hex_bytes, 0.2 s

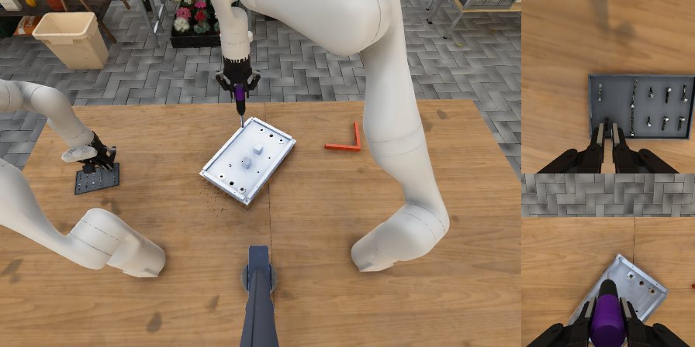R -67 584 622, -1 100 0, 100 1 2, 31. L -547 772 471, 0 100 0, -96 0 -27, 9. Camera 808, 0 87 49, 100 0 0

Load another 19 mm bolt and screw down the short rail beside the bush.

800800800800800800FE87FE7F1830800800800E39
